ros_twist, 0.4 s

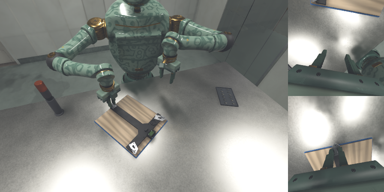R 520 -177 38, 0 -1 -100, -69 72 -1, 16. L 440 130 122, 0 0 -100, -77 -64 0, 59. Base. Camera 1038 -59 643, -68 7 -73, 11 99 0

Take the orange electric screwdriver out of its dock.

right_twist: {linear: {x: 0.001, y: 0.000, z: 0.006}, angular: {x: 0.00, y: 0.00, z: 0.00}}
right_gripper: {position: 0.020}
left_twist: {linear: {x: 0.000, y: 0.000, z: 0.000}, angular: {x: 0.00, y: 0.00, z: 0.00}}
left_gripper: {position: 0.059}
cmd_vel: {linear: {x: 0.000, y: 0.000}, angular: {z: 0.000}}
